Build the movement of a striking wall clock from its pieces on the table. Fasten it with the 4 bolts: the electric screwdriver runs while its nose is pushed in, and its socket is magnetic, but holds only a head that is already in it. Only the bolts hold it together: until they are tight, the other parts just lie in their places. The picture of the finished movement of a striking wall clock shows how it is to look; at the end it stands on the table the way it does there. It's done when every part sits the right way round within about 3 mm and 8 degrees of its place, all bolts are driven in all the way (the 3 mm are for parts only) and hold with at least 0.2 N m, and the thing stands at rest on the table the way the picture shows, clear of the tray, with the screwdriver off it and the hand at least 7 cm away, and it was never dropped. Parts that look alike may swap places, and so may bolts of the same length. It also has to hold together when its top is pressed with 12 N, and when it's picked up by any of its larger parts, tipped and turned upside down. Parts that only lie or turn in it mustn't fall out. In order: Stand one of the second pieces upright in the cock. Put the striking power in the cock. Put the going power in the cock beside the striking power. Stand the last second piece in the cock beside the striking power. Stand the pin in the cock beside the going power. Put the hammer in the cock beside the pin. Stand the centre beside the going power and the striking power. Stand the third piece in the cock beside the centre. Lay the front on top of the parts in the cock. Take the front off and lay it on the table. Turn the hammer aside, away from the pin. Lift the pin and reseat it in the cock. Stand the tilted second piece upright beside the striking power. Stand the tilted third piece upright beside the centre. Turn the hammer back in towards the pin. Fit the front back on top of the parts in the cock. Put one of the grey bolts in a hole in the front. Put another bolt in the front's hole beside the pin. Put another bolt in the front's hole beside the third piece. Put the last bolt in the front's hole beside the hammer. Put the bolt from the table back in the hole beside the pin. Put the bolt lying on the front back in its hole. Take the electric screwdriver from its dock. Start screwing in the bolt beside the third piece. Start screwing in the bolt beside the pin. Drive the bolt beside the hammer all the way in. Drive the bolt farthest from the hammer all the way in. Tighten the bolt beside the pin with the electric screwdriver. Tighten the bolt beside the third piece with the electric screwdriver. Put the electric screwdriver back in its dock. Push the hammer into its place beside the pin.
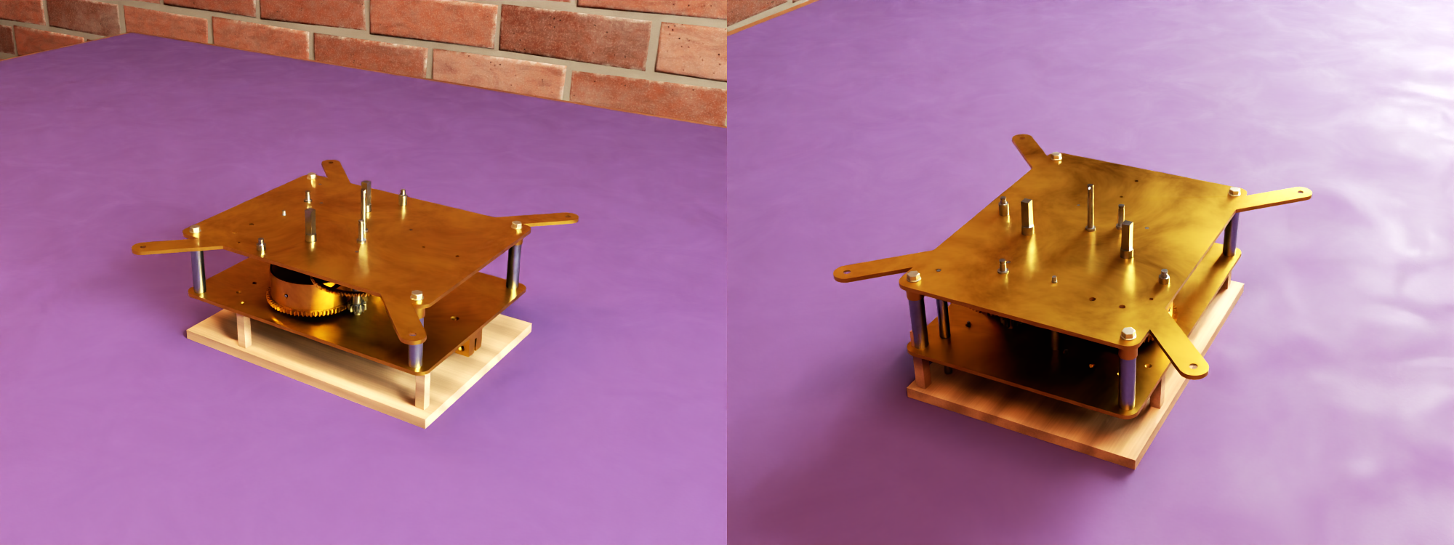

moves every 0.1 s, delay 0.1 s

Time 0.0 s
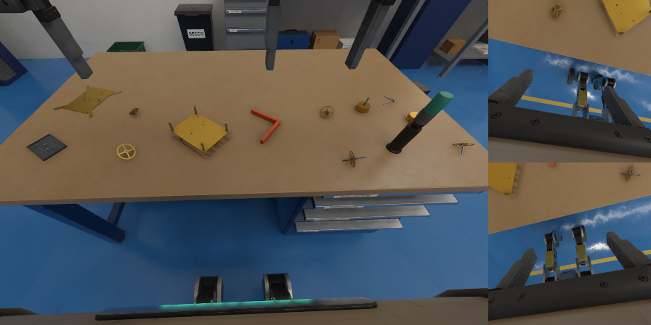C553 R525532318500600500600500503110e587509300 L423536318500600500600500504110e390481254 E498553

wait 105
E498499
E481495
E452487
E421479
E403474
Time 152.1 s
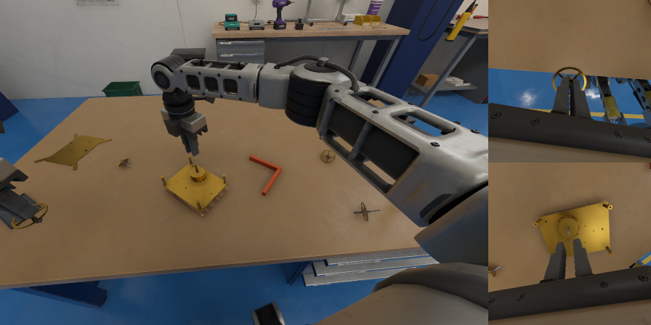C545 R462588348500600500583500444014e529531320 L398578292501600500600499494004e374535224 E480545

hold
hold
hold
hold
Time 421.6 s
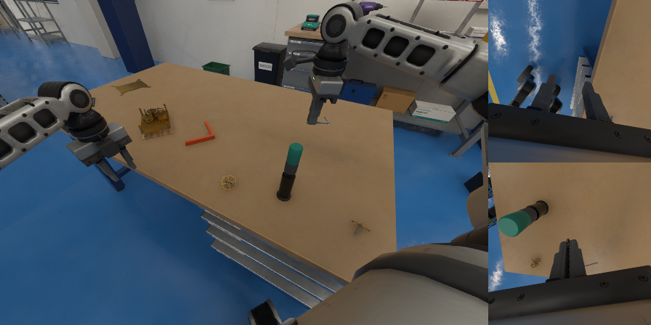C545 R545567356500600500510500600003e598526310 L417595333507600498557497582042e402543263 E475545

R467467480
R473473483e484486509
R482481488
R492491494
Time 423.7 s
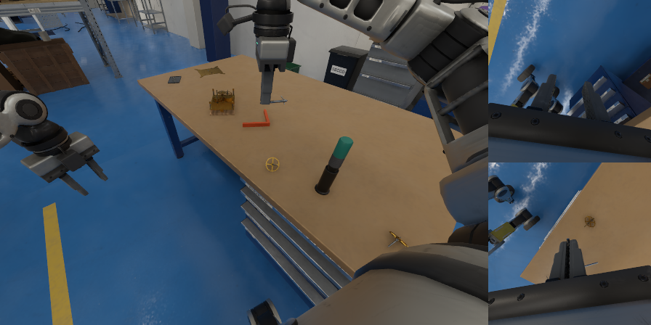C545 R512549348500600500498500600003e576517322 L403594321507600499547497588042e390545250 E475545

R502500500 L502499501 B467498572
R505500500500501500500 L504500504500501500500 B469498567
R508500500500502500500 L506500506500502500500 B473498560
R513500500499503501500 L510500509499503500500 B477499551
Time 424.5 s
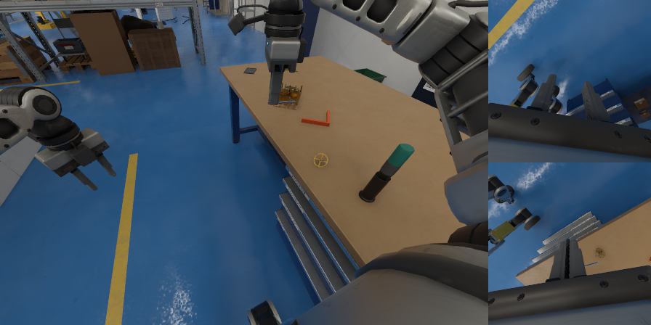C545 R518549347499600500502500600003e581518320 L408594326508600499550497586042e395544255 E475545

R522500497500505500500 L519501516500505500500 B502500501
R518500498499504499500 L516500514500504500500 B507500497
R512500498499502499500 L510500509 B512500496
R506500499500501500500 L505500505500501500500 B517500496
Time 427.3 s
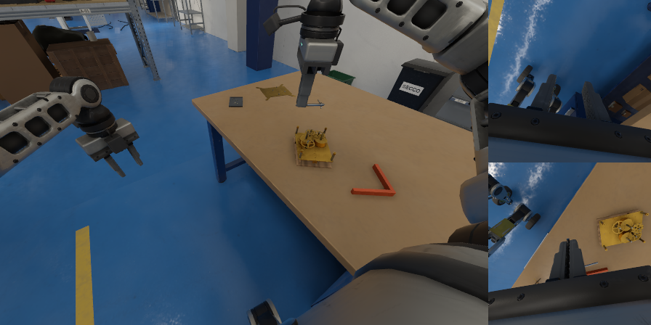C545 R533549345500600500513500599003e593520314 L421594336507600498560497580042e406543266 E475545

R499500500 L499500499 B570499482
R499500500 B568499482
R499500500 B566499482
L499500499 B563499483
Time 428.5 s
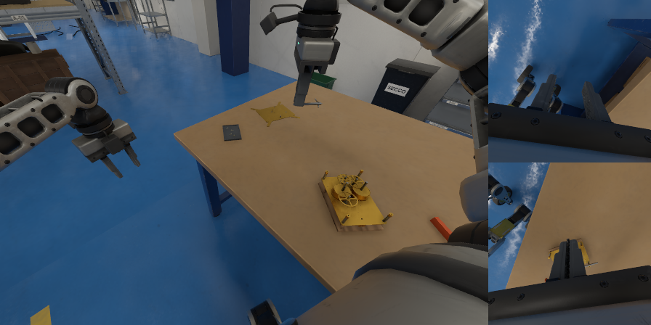C545 R531549345500600500512500599003e592519314 L419594335508600498559497581042e405542265 E475545

R499500500 L499500499500499500500 B530499492
R498500500500499500500 L498500498 B525500493
R497500500 L497500498 B520500494
R497499500 L497499497 B515500496
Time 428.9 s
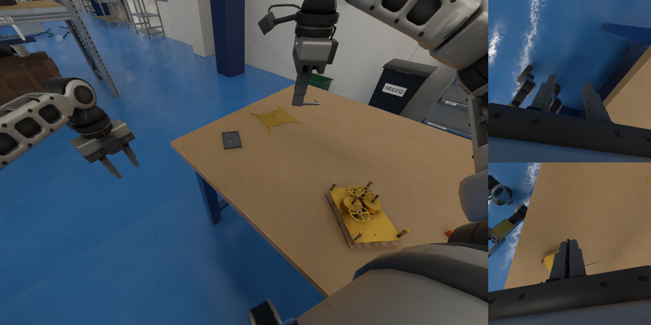C545 R530549345500600500511500599003e591519315 L418594334508600498558498581042e404542264 E475545

R498500500 L498499498500499501500 B510500498
R497500500500499500500 L498500498 B505500499
L498500498 B502500498
R501500500 L500500499 B500500493
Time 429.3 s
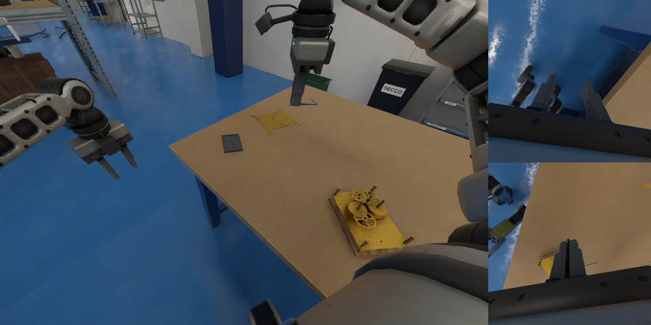C545 R529549346500600500510500599003e590519315 L417594334507600498558498582042e403543263 E475545

R506500499500501500500 L505500503500501500500 B500500486
R511500498500503500500 L510500507500502500500 B500500479
R513500497500503500500 L512499509500503500500 B500500471
R513500497500503500500 L513500509501503500500 B500500464
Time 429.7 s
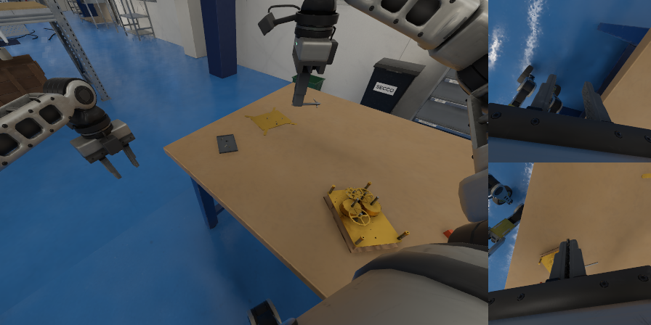C545 R531549345500600500512500599003e591519315 L419594335507600498559498581042e404542265 E475545

R514499497500503500500 L513500509501503500500 B501500458
R513500497500503500500 L512500509500503500500 B501500452
R512500497500503500500 L512499508500503500500 B500500446
R512500497500503500500 L512499507500503500500 B499500441
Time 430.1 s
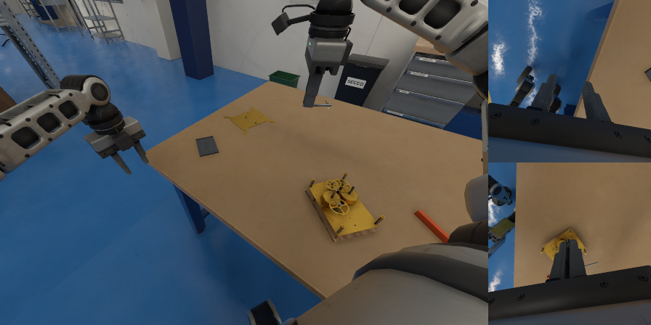C545 R537549344500600500516500599003e596520311 L425594339507600498562497578042e410542269 E475545

R512499496500502500500 L512500507500503500500 B500500436
R511500497500502500500 L511500507500502500500 B500500432
R509500497499502500500 L509500506500502500500 B500500428
R509500497499502500500 L508500505501502500500 B500500424
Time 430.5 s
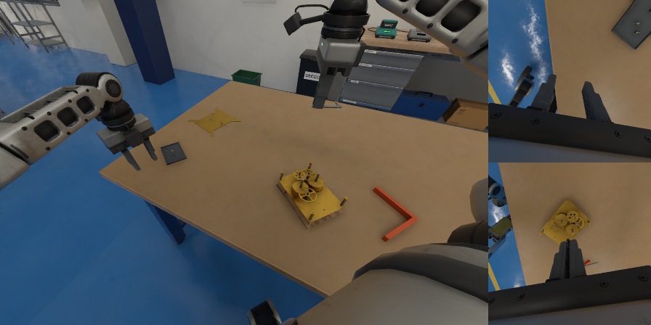C545 R542549343500600500520500598003e600521308 L430594342507600497566498575042e416541272 E475545

R508500497500502500500 L508500504501502500500 B500500421
R506500498 L506500504 B500500419
R505500498500501500500 L505499503500501500500 B500500418
R504500499500501500500 L504500502 B500500417
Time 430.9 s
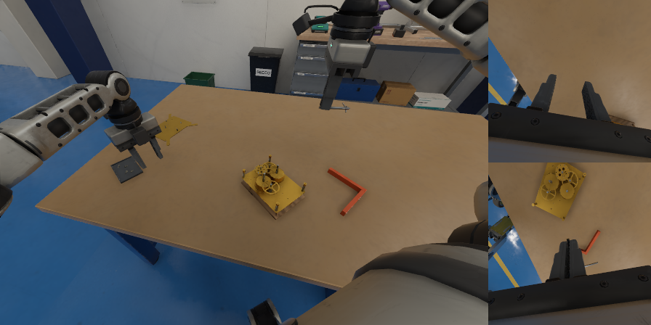C545 R545549342499600500523500597003e602522306 L433594344507600497568497574042e419541274 E475545

R502500499 L502500501 B500500417
B500500417
B500500419
R499500501 L499500499 B500500421
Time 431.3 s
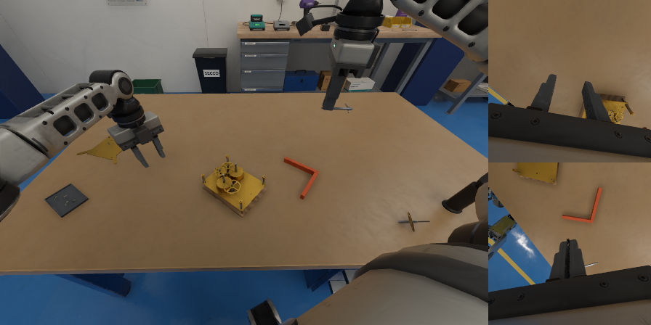C545 R546549341499600500524500597003e603522306 L434594344507600497568497573042e420540275 E475545

R497500501 L498500498 B500500423
R496500501500499499500 L496500498 B500500425
R495500501 L495500498500499500500 B500500429
R494500502500499500500 L493500496500498500500 B500500434
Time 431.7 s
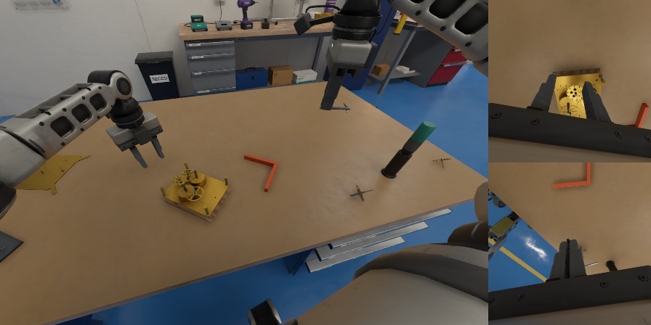C545 R545549342500600500523500597003e602522306 L433594344507600497568497573042e419541274 E475545

R492500503500498500500 L492500495500498500500 B500500439
R491499503500498500500 L491500495500498500500 B500500443
R491500503500498500500 L491500495500498500500 B500500449
R490500503500498500500 L490500494500498500500 B500500455
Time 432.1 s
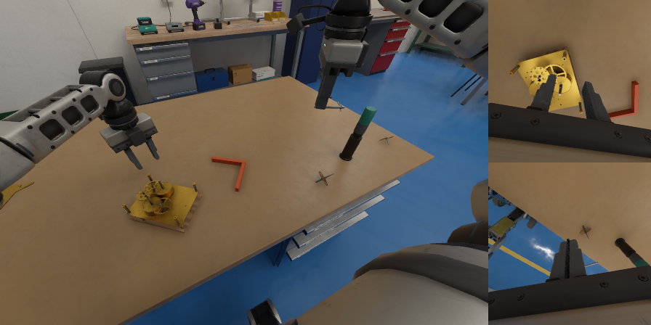C545 R542549343500600500521500598003e599521309 L430594342507600497566498575042e416541272 E475545

R489500503500497500500 L488501493500497500500 B500500462
R487500503500497500500 L488501492500497500500e485499491 B500500468
R487500503500497500500e491496506 L488500491500497500500 B500500475
R486499503500497500500 L487499491500497500500 B500500482
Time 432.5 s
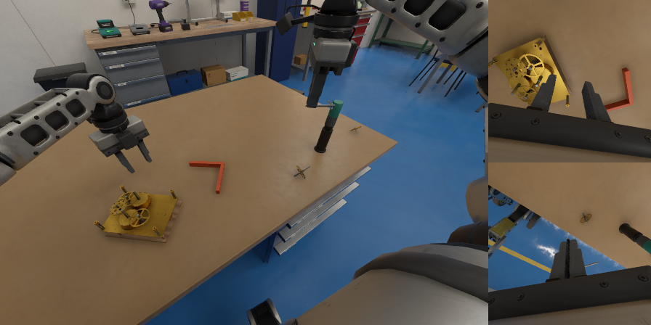C545 R537549344500600500517500599003e596521311 L425594339507600497563498578042e410541269 E475545

R486499503500497500500 L486500491500497500500 B500500490
R485500503500497500500 L486500491500497500500
R486500503501497500500 L488500491500497500500
R490500502501497500500 L491500493500497499500
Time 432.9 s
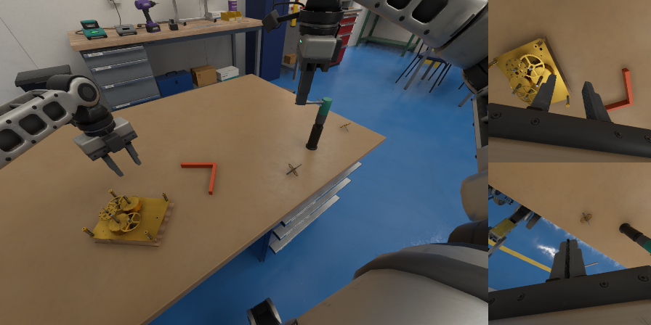C545 R531548345500600499512501599003e591518314 L419593335507600498559498581042e404541265 E475545

R495500501 L496500496
L499500499500500500500
hold
hold
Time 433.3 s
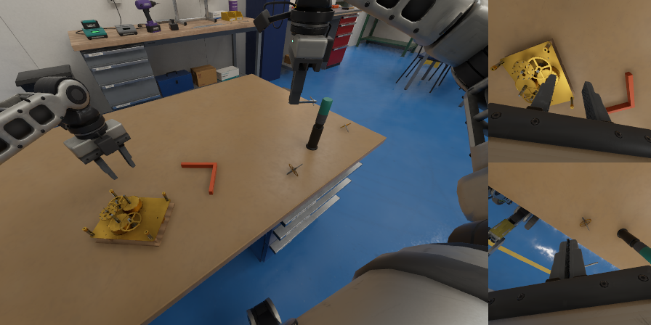C545 R528548346500600500510500600003e589518316 L417593333507600498557497582042e402542263 E475545

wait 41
R498501499500502501500 L500500499500502500500
R493505496499507502500 L501499497501507499500
R488509493498512503500 L502497496502512498503
R484511492497515505500 L502497495502515498500
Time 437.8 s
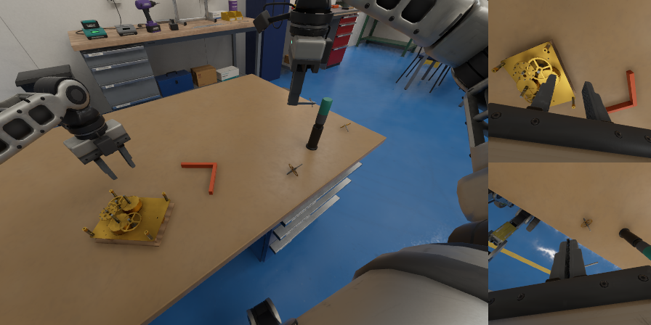C545 R527549345498600500515500599003e589518316 L417593333508600498561497579042e401542262 E475545

R482511491497517505500 L503497494503516498494
R481510490496517505500 L503497493503517498500
R480510489496517505500 L503496493503518498500
R481510491496517505500 L503496494503518497500
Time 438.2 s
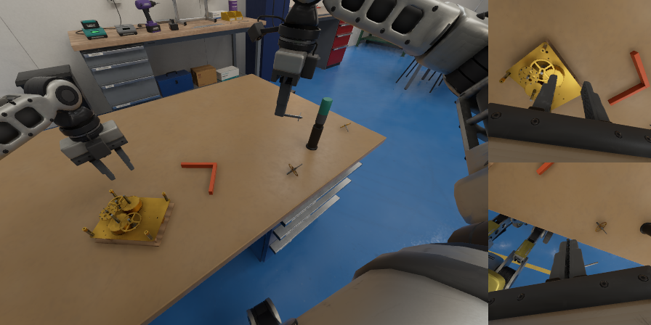C545 R520554341491600496538507592003e588520317 L418591330510599500578491562039e398543259 E475545

R482510492495517505500 L503496494503518497500
R482511491494518505500 L503496494504518498500
R482512490494518504500 L503496494504518499500
R482512489494517504500 L503496494504517498503
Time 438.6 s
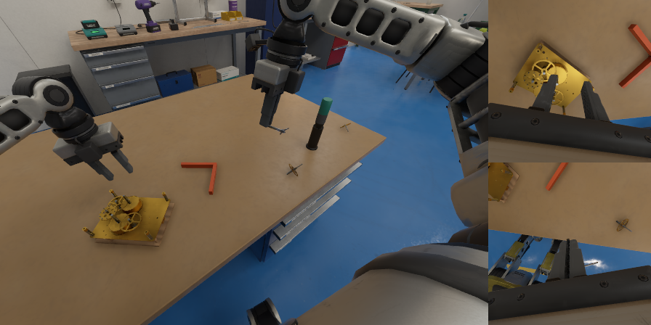C545 R511558337483598492560517578003e587522318 L419590327514599502592486538039e395543256 E475545

R482512490494517504500e498502501 L503496493504517498497
R483511491494517504500 L504496493504518498500e493497493
R483510492493516504500 L504496493504518499500
R483511492493516504500 L503495494505517499500
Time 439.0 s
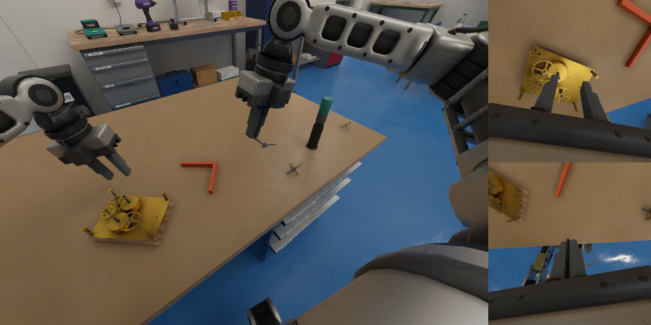C545 R504563333475596489577527558003e586523319 L421587324518598504598482511036e392543253 E475545

R483512491493517503500 L502497494505517498500
R482511490492517503500 L502496494505518498500
R482511490491516503500 L503495494505518499497
R482510490491516503500 L504496495505517499507
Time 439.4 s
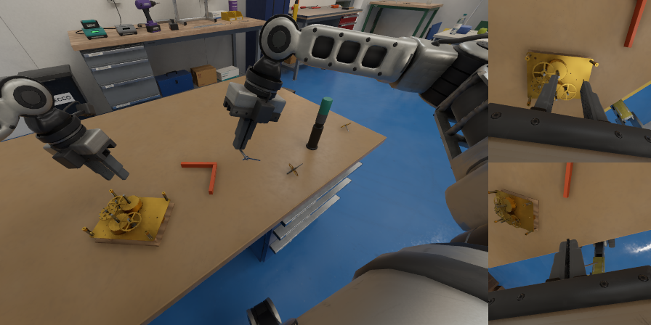C545 R496568329467593486587536533003e584526320 L422586322521597506596480483036e390543250 E475545

R482510489491516503500 L504497495505517499500
R483510489491516503500 L503497494505517499500
R483511490491516502500 L503497493505517499500
R483511491490515502500 L503496493506518499500
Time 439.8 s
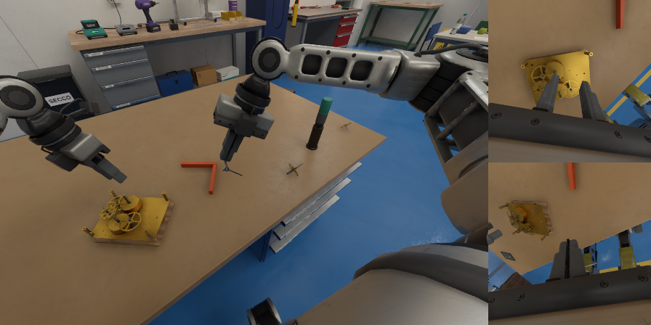C545 R488573324459589482590542506003e581529321 L424584319525597508588481457033e388544247 E475545

R483511491490515502500 L503495494506518500497
R483510491490515502500 L503495494506517500507
R482510490489515502500 L504496494506517499500
R482510491489515502500 L504496494507517499500
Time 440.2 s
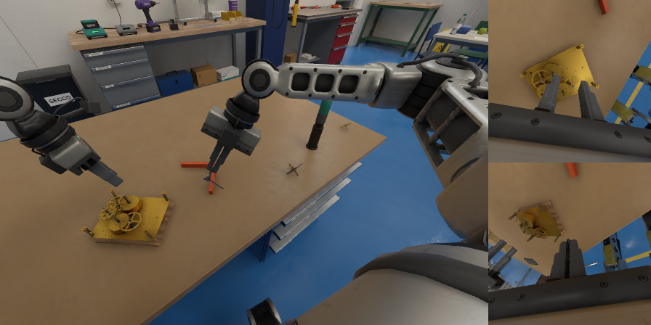C545 R480578320452585479587543478003e578532322 L425582316527596510573486433030e386544244 E475545

R482511491489515502500 L504496494507517500500
R482511490488514501500e491505503 L504496493507517500500
R482510490488514501500 L504496493506517500497
R482510491488514501500 L503497493507516500500
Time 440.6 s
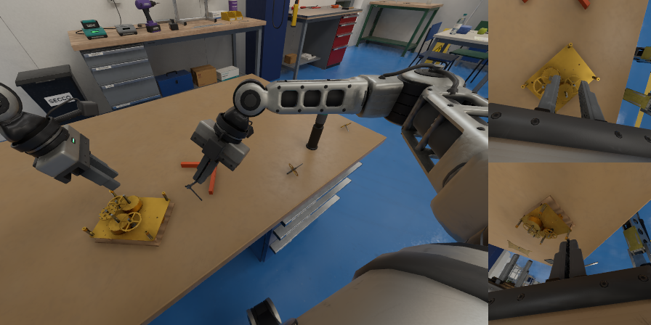C545 R472583316445580475579539452003e574535324 L427580314531594512553494415030e385545241 E475545

R482511490487513501500 L503497493507516500500
R482510490487513501500 L503497494507517500500e496498493
R483510491487513501500 L503496495507517500500
R484511491487513501500 L503495494508516500500
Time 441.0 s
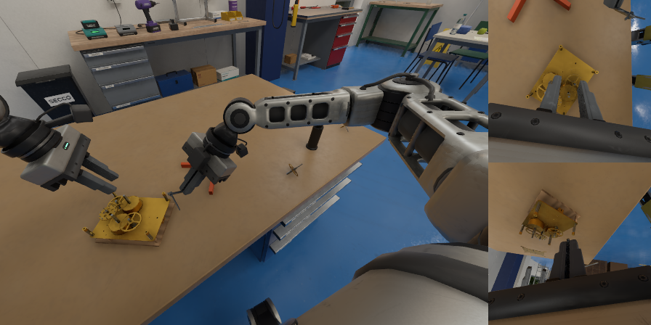C545 R464587312439574472566528430003e570539325 L428579311534593514530503405027e383545238 E475545

R483512490487513501500 L503496493508516500497
R482511490487512500500 L503496494508517500507
R483509491487511500500 L503496495508517501500
R486508493488510500500 L503496495508516501500
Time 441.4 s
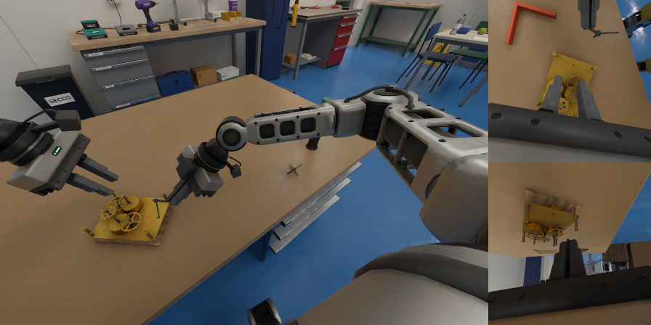C545 R457592307433568470551513415003e565544325 L430577308538591516504515401024e382545235 E475545

R490507495490508500500 L504496494508516501500
R495504497 L503496494508516501500
R499500499 L503496493509516501503
L503495493509516500500
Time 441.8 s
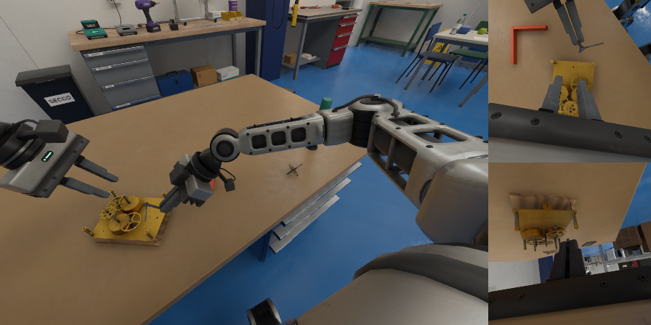C545 R452595305430564469541500409003e562548325 L431575306540590517480527406024e381546232 E475545

R500500500500500500500 L504495494509516501494
R500500500 L503496494509516501500
L503496493509516501494
L504496493509515501500
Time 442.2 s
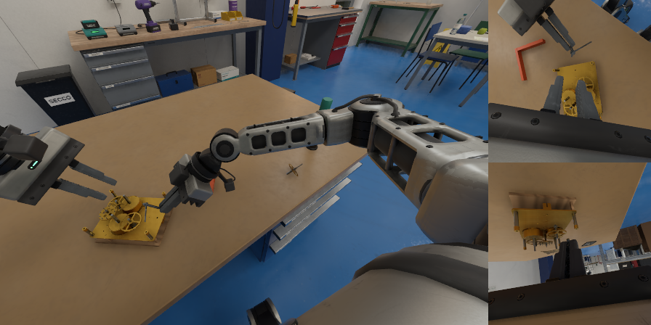C545 R452595305430564469541500409003e562548325 L432573303544588520458539418021e380547229 E475545

L504496494509515501500
L503496494509515502500
L503496494510516502500
L504496494510516501500e497498492
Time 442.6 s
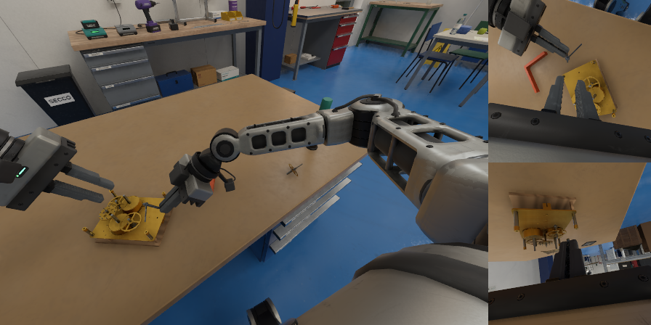C545 R452595305430564469541500409003e562548325 L434572300546586521440548437019e379547226 E475545

Re500497501 L503496494510515501497
L503496494510515502500
L505498495510514502500
L509505498509513501500
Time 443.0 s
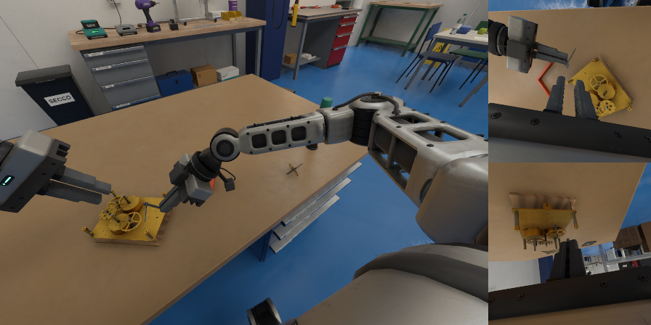C545 R452595305430564469541500409003e562547325 L436570297550584523426555461016e378546223 E475545

L513514501508511501500
L517522505504506501500
L516524506
L510515504500500500500
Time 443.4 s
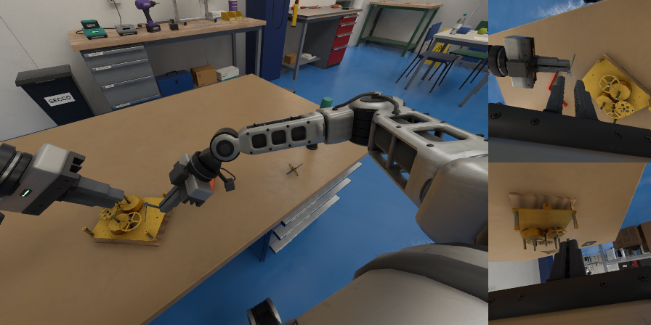C545 R452595305430564469541500409003e562547325 L441575298552582524420556479016e380550224 E475545

hold
hold
hold
hold
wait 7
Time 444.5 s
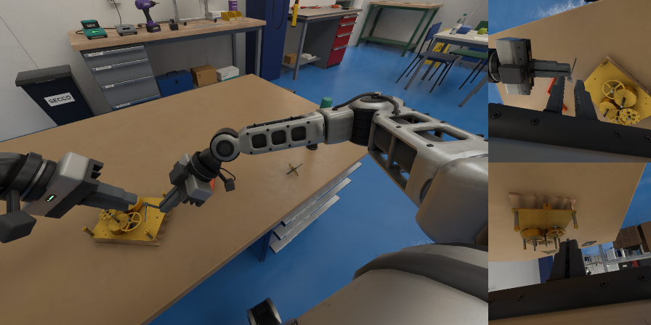C545 R452595305430564469541500409003e562547325 L443579299552582524420556479016e380552225 E475545

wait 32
L501502500501500500503
L504508502502502500500
L507513503502503501494
L507512503502503501500
L505509503502502500492
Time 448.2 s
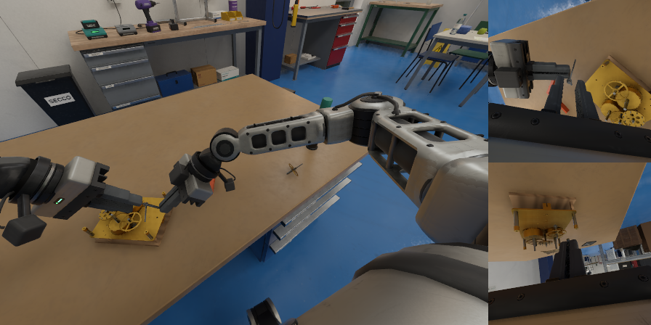C545 R452595305430564469541500409003e562547325 L445582299552582525419556482019e381554225 E475545

L503507503
L503506502
hold
hold
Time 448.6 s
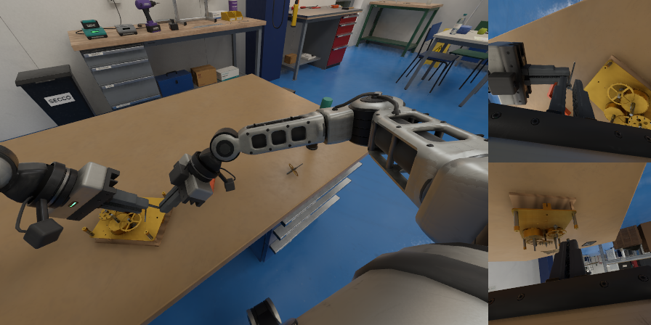C545 R452595305430564469541500409003e562547325 L447585301552581525419557485011e382556226 E475545

L500500500500500500497
hold
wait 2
L500501501
L501502501
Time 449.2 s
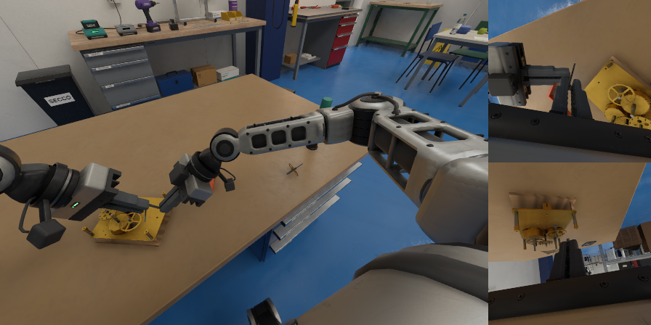C545 R452595305430564469541500409003e562547325 L447586301552582525419557485007e382556226 E475545

L501502500
L501502500
L502502500
L502502500500500500493
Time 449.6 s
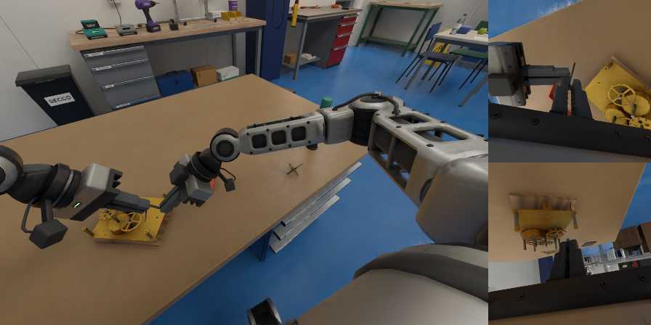C545 R452595305430564469541500409003e562547325 L447586301552581525419557485007e382556226 E475545

hold
hold
hold
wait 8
R499498500500500501523
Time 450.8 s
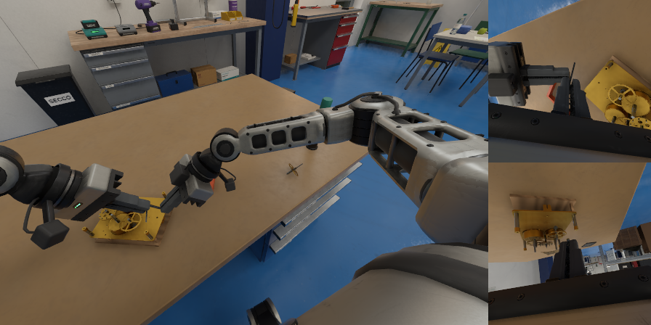C545 R453595305430565469541500409003e562547325 L447586301552582525419556485004e382556226 E475545

hold
hold
hold
hold
hold
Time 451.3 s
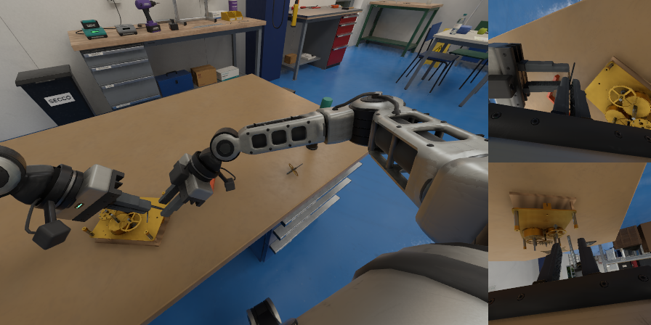C545 R452595305430564469541501409026e562547325 L448587301552581525419557485004e382556227 E475545

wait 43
R501499501
R508493504
R515486507
R519484509500500499500
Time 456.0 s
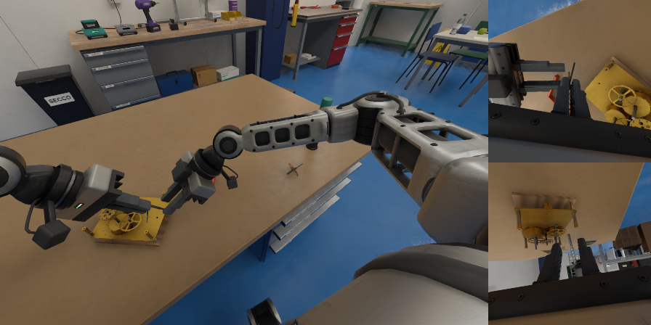C545 R455593306430564469541500409026e564546325 L448587301552581525419557485004e383556226 E475545

R522486510501500497500 L498500502499500501500
R530489515503500493500 L488502513498500504500
R539491519505500489500 L477503525497501508500
R545492524506500486500e524477494 L468504535496501510500
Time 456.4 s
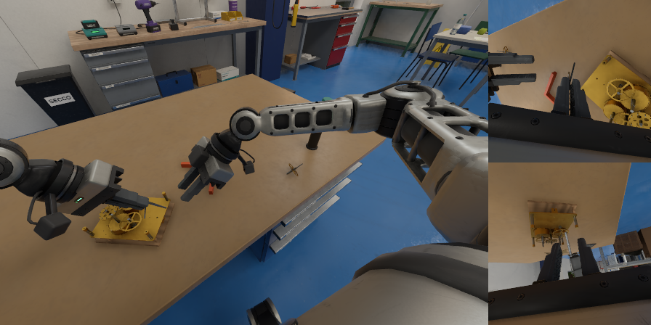C545 R466587312435570471541500409026e573541323 L444587305549584523417553484004e383556229 E475545

R547493525507500484500 L463504539496501512500
R547494526507500484500 L459503537495502514500
R546495527507500484500 L458502533494502516500
R546494527507499483500 L459503524494501517500
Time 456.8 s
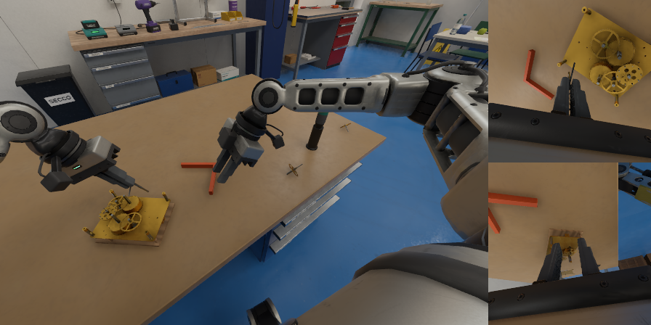C545 R487584323452585479541501409026e583533320 L427589321533593515408536483004e388551242 E475545

R546493525507499483500 L461504514494502517500
R546492525507500483500e511485494 L465505502493502518500
R546492526507500483500 L471506494493502517500
R546492526507500483500 L480514494495502512500
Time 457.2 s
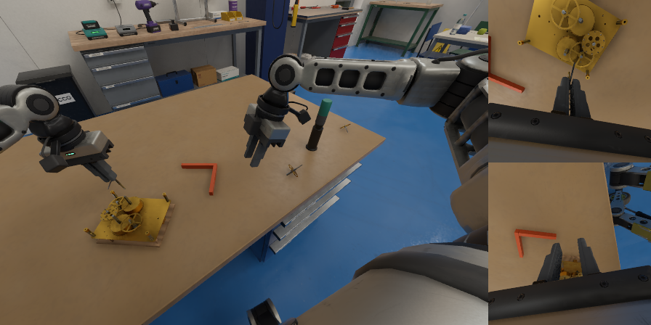C545 R507582334475596489541500409026e589530317 L412593325509600504402509483004e392546252 E475545

R546493525507500484500 L489522497497501506500
R540493522506500486500 L496515500499500503500
R532494517505500489500 L499505500
R518496510503500493500
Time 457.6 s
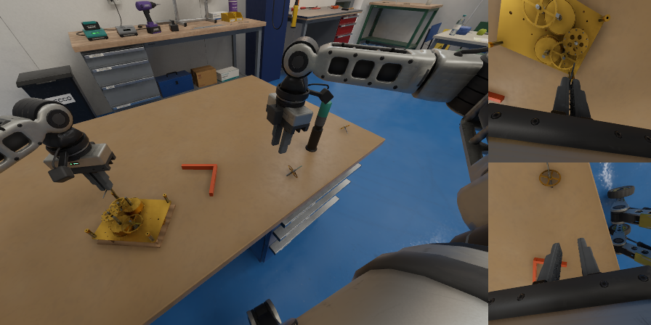C545 R525580344496600498541500409026e593526314 L407599324500600501401500484004e393547253 E475545

R506499504
R501500501
R500500500
hold
hold
